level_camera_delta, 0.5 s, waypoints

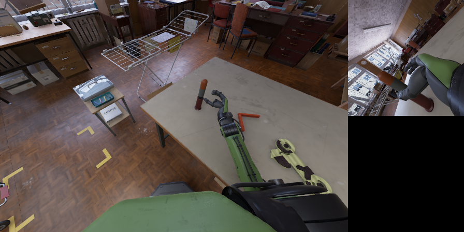R 206 468 481, -68 1 73, 73 -1 68, 61, tips 15 8 124, 24 85 126, 6 85 125, -10 40 66. Base. Head -5 54. Camera 1384, 0 81 59, 100 0 0

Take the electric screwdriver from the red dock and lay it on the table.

R465499542498506500501t500500500i500500500m500500500r500500500 B500500500
